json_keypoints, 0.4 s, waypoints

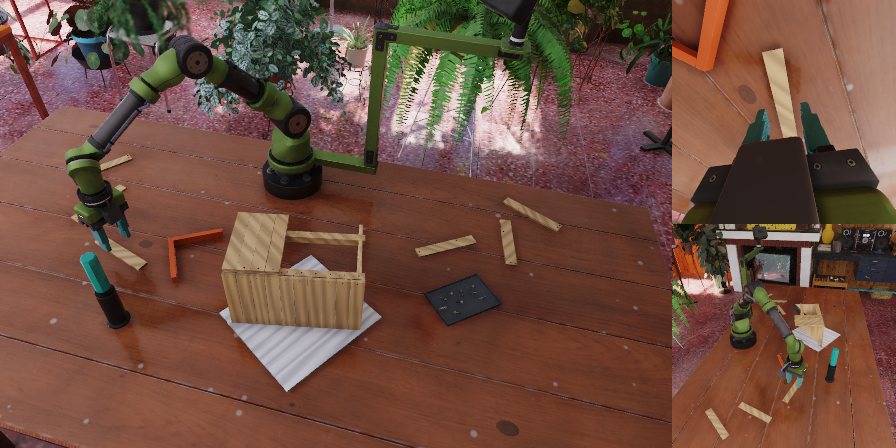R 387 -311 56, 1 1 -100, 95 -32 0, 44. Camera 1028 377 887, -70 -17 -70, -25 97 2
{"arm": {"points": [386.0, -312.4, 176.1, 356.5, -301.3, 56.0, 417.2, -321.6, 56.2]}}

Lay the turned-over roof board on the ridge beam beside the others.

{"arm": {"points": [383.2, -321.0, 177.5, 353.5, -310.2, 57.4, 414.1, -330.6, 57.6]}}
